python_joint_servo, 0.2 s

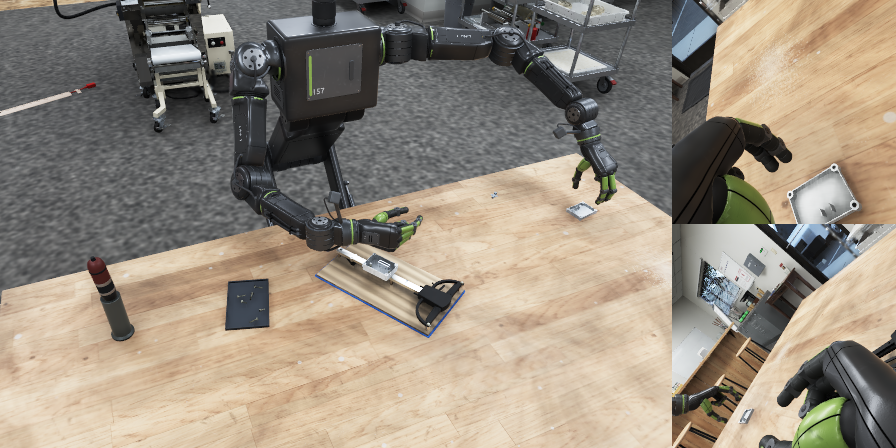R joints 34 14 -27 71 111 -54 7, 539 23 140, -34 94 0, 94 34 0, 16, tips 15 25 125, 15 69 125, 7 43 74, -10 40 66, -21 39 60. L joints 94 70 -118 61 105 -33 -2, 541 587 66, 0 0 -100, -99 -17 0, 65, tips 15 -6 124, 24 -87 126, 6 -86 125, -10 -40 66, -22 -39 60. Torso joints 363. Base. Camera 1403 -526 907, -73 30 -62, 38 93 1
right.servo_j([0.587, 0.247, -0.472, 1.231, 1.946, -0.936, 0.130])
right.gripper.move(0.016)
right.move_thumb(0.015, 0.025, 0.125)
right.move_index(0.015, 0.069, 0.125)
right.move_middle(0.007, 0.043, 0.074)
right.move_ring(-0.010, 0.040, 0.066)
right.move_little(-0.021, 0.039, 0.060)
left.servo_j([1.642, 1.216, -2.058, 1.069, 1.836, -0.573, -0.041])
left.gripper.move(0.065)
left.move_thumb(0.015, -0.006, 0.124)
left.move_index(0.024, -0.087, 0.126)
left.move_middle(0.006, -0.086, 0.125)
left.move_ring(-0.010, -0.040, 0.066)
left.move_little(-0.022, -0.039, 0.060)
torso.move(0.363)
base.move(0.000, 0.000, 0.000)

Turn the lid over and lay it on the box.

right.servo_j([0.587, 0.246, -0.472, 1.230, 1.946, -0.936, 0.129])
right.move_middle(0.007, 0.044, 0.074)
left.servo_j([1.633, 1.212, -2.057, 1.066, 1.839, -0.566, -0.041])
left.move_index(0.023, -0.087, 0.125)
left.move_little(-0.021, -0.039, 0.060)
